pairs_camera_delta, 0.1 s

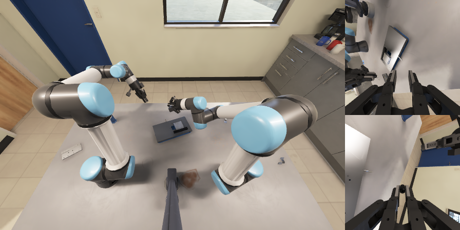R -15 -73 865, -62 -2 78, -33 -90 -29, 11. L -216 -121 897, 50 78 37, -60 0 80, 27. Camera 1616, 0 -60 -80

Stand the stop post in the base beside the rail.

R: position x=-1 y=+38 z=+6 rotation rx=-13.4 ry=+10.2 rz=-0.4 grip=-3 | L: position x=-42 y=+13 z=-11 rotation rx=+11.7 ry=-11.7 rz=+9.4
